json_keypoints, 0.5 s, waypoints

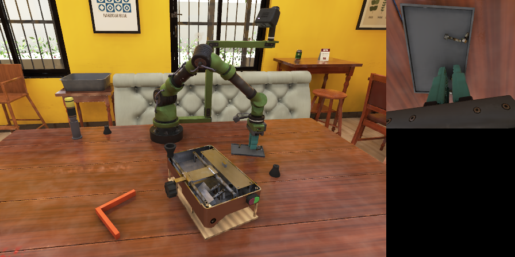R 172 395 18, 0 0 -100, -100 4 0, 13. Camera 1075 -6 535, -90 12 -42, 13 99 1
{"arm": {"points": [172.0, 395.3, 138.0, 188.4, 394.5, 18.0, 155.7, 395.9, 18.0]}}

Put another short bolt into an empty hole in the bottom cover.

{"arm": {"points": [173.0, 395.0, 135.5, 189.3, 394.6, 15.5, 156.7, 395.2, 15.5]}}
